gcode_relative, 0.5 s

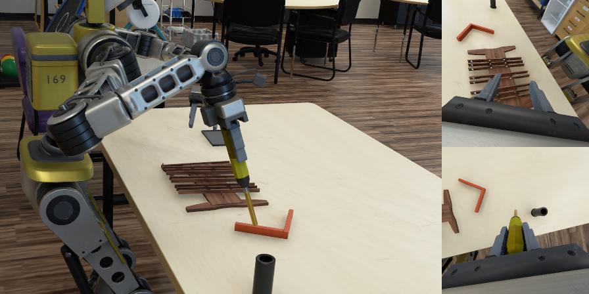R 233 -508 1034, 30 -14 -94, -2 -99 15, 31. L 362 28 913, -39 -68 -62, -87 50 0, 60. Base. Camera -263 -1587 1481, 37 86 -34, 93 -37 7

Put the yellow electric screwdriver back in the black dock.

T1 G91 G1 X-35.3 Y-89.7 Z6.9 A-2.2 B-4.1 C0.3 S20.7
